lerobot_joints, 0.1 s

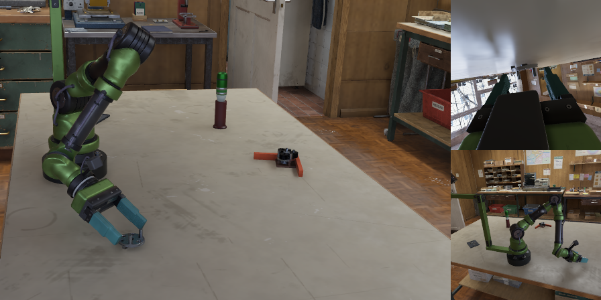R joints 55 52 -46 135 99 102 -5, 90 -411 31, 61 -63 -49, 71 70 -1, 74. Camera -49 -1558 633, 27 90 -34, 96 -27 5
{"j1.pos": 55.5, "j2.pos": 52.4, "j3.pos": -45.7, "j4.pos": 134.9, "j5.pos": 98.6, "j6.pos": 101.6, "j7.pos": -4.5, "grip.pos": 79}

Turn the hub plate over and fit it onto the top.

{"j1.pos": 54.9, "j2.pos": 55.1, "j3.pos": -45.7, "j4.pos": 134.2, "j5.pos": 99.4, "j6.pos": 105.3, "j7.pos": -6.0, "grip.pos": 79}
